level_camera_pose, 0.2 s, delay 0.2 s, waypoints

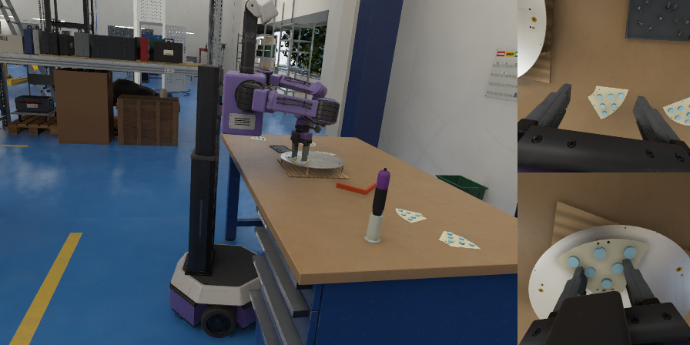R 229 452 1770, 1 100 0, -62 1 79, 57. L 338 374 2115, 1 100 0, -20 1 98, 94. Base. Camera 523, 2 29 96, 100 -8 0
R557613692501600500438501579057 L584594779501600500480501598094 B500500500

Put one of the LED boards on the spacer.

R557614692500600500439500579047
